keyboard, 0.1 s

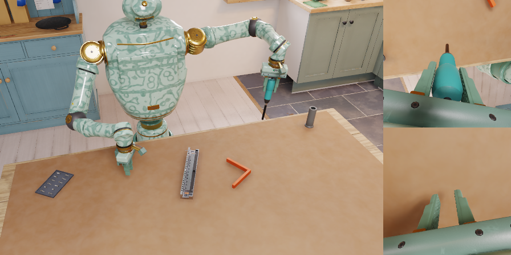R -290 1041 1096, 0 100 -1, -17 -1 -99, 26. L 350 804 1378, -9 100 -2, -99 -9 9, 37. Base. Camera 1108, -1 60 80, 100 1 0

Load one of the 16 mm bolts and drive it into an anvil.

R> a21 w1 e1 x3 L> a21 f3 s13 j1 x10
